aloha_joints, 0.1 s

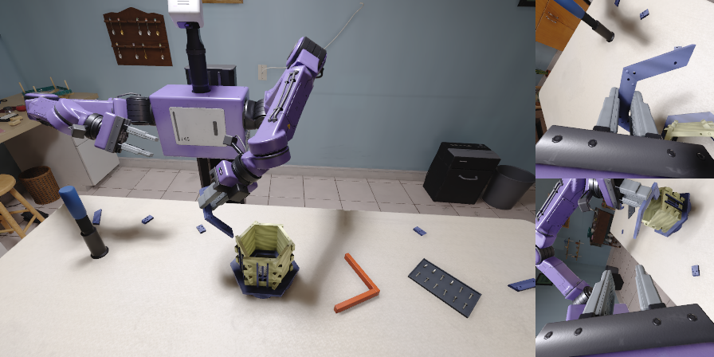R joints 112 68 84 125 141 49 -6, 400 -44 308, 0 94 -35, 50 -30 -81, 33. L joints 151 26 15 95 36 -70 43, 528 141 230, 1 -70 -72, -51 61 -60, 19. Torso joints 630. Base. Camera 993 315 620, -83 -6 -56, -7 100 1
[2.635, 0.447, 0.264, 1.656, 0.636, -1.216, 0.742, 0.21, 1.952, 1.185, 1.464, 2.183, 2.459, 0.847, -0.097, 0.35, 0.630, 0.000, 0.000, 0.000]

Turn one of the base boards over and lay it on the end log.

[2.628, 0.274, 0.186, 1.573, 0.522, -1.257, 0.826, 0.00, 1.953, 1.186, 1.464, 2.183, 2.459, 0.847, -0.097, 0.35, 0.630, 0.000, 0.000, 0.000]
